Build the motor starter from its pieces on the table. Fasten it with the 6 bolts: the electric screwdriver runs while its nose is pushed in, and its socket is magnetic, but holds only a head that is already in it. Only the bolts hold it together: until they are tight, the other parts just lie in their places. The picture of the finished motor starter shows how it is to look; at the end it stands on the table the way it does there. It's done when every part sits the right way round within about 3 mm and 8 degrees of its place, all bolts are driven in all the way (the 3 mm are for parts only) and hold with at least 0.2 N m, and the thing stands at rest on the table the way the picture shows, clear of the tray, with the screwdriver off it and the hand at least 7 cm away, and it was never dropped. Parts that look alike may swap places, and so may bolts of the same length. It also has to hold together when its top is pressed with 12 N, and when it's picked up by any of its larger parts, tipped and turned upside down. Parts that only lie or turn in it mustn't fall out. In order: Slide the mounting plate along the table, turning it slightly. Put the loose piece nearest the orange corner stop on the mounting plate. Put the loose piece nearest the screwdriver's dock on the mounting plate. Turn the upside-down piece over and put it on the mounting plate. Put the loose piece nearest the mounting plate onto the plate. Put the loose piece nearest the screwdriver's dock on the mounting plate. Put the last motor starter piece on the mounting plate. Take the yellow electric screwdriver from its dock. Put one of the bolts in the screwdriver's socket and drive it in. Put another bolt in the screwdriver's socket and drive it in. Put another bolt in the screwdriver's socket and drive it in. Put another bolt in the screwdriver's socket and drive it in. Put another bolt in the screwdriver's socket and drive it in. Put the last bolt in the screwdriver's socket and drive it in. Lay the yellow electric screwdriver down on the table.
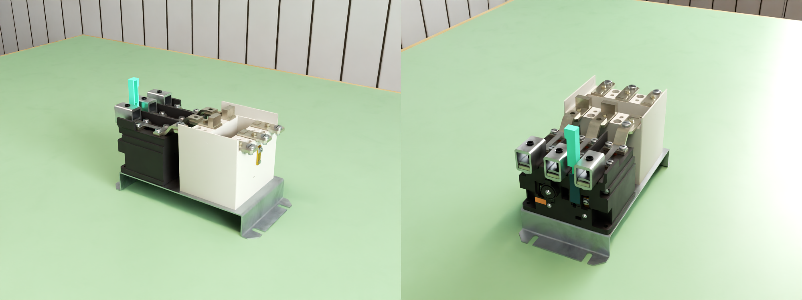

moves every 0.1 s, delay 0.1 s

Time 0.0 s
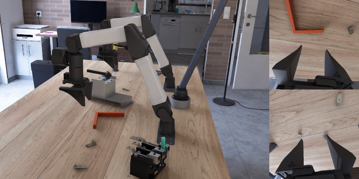C520 R471614665500600498488498401075 L453616521500600502487502401075

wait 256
R500501496499498499500
R499501488497493498500
R496500479496487498500
R490496468497481500500
R485492455497474503500
R484491444497469504500
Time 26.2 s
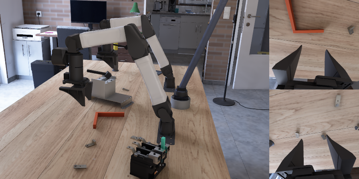C520 R470613661499600497497497400075 L453616521500600502487502401075

R487490437496465504500
R490490433496463504500
R494490431496463503500
R499490431496463503500
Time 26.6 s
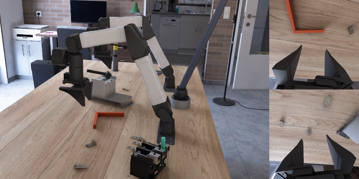C520 R464609643492600495529497404075 L453616521500600502487502401075

R503490431497464503493
R508490431497464503500
R512491431497464503489
R516491432497464503500
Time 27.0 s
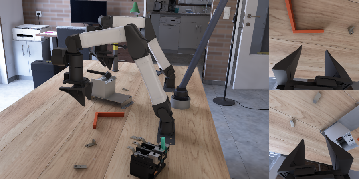C520 R463605622487599489559499420063 L453616521500600502487502401075

R519492434497465502494
R522492435497467502500
R522498442498470501493
R521507452500476498500
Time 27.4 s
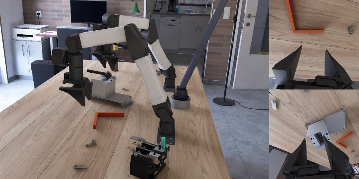C520 R468600600485597481584502446050 L453616521500600502487502401075

R519519467502482494500
R515529484505489490500
R512532495506493489500
R509527501506496490500
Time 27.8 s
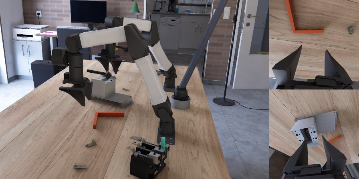C520 R472604592489597480590501457050 L453616521500600502487502401075

R508520502505497492503
hold
R505508502502499496495
R500499502500500500500
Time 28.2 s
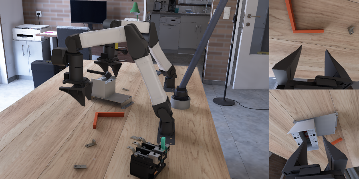C520 R472607592493598482591499458053 L453616521500600502487502401075

R497495502499501501500
R498494502
hold
hold
hold
hold
hold
hold
hold
hold
hold
R499495500499500501500
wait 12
R498495500
R494497498496500502500
R490499495494500503500
R487497494492500505500
R485498494491500506503
R487504494491501505500
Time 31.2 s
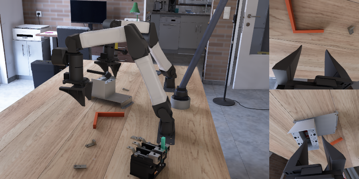C520 R470608592491598481590500457049 L453616521500600502487502401075

R490509493492501505493
R496511489493501504500
R500513486495500503500
R500512486
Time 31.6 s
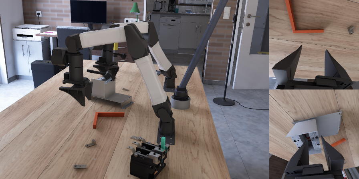C520 R469614592491598480590499456044 L453616521500600502487502401075

R499510488496500502497
R499507490
R499503491497500502500
hold
